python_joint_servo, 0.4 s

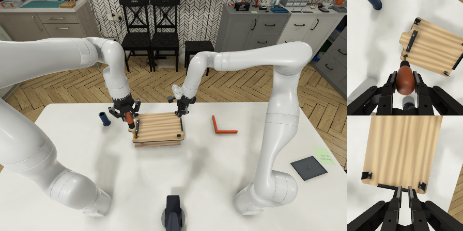R joints 166 -56 106 93 46 64 39, 483 -40 914, -7 25 -97, 97 25 0, 14. L joints 21 6 -2 108 1 66 -48, 368 199 1028, 0 0 -100, 42 -91 0, 34. Camera -84 -1 1581, 63 -1 -77, -1 -100 0
right.servo_j([2.889, -0.978, 1.845, 1.620, 0.800, 1.108, 0.679])
right.gripper.move(0.014)
left.servo_j([0.363, 0.112, -0.042, 1.878, 0.009, 1.150, -0.839])
left.gripper.move(0.034)

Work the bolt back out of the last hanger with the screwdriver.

left.servo_j([0.361, 0.099, -0.042, 1.887, 0.005, 1.151, -0.837])
left.gripper.move(0.000)
